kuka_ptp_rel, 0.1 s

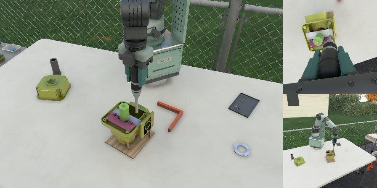R joints -43 30 22 91 -13 61 38, 262 404 330, 0 -1 -100, -52 85 -1, 36. Camera 514 995 810, -32 -69 -65, -91 42 0

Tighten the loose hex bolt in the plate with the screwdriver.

PTP_REL {A1 -0.28, A2 0.58, A3 -0.12, A4 0.07, A5 -0.23, A6 -0.61, A7 0.31}
GRIP(0.2)
